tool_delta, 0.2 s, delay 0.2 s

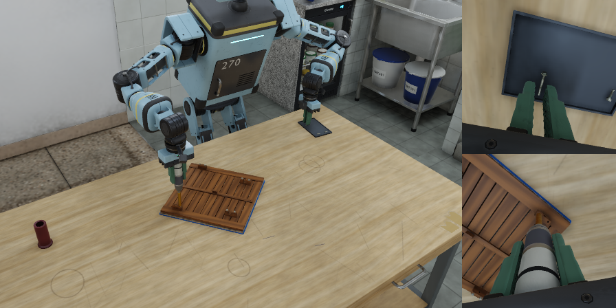R -158 977 1256, 2 100 -1, -82 1 -57, 31. L 390 1115 1891, 0 100 0, 45 0 -89, 12. Base. Camera 1143, 1 57 82, 100 -3 0

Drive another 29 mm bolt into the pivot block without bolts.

R499500503500499500470 L503501503 B500500500
